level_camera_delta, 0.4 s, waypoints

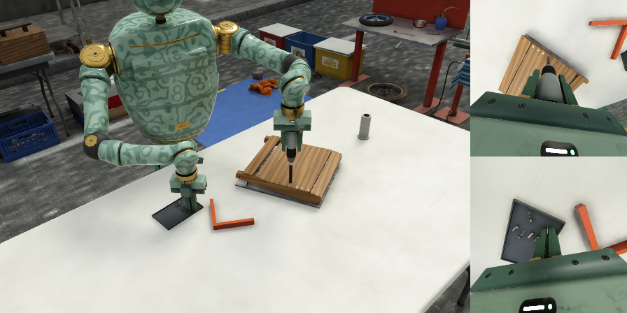R -198 875 986, 0 100 1, 99 0 -15, 3. L 137 681 1023, 0 100 0, -99 0 11, 36. Base. Camera 893, -3 57 82, 100 6 0

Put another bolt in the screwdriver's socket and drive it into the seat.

R500501505500500500503 L501499500500500500490
